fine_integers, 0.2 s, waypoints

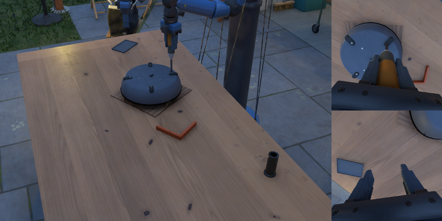R 481 -302 1022, 1 0 -100, 73 68 1, 60. L 487 52 1020, -2 0 -100, -3 100 0, 34. Base. Camera 1604 1295 1855, -53 -61 -59, -75 66 -1
48063,-30161,102190,12471,28727,35,5980,48711,5198,101978,497,-31190,59,3383,0,0,0

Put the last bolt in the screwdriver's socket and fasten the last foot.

48128,-30144,102162,12472,28733,29,5980,48963,5210,101753,491,-31296,-50,2209,6,3,1
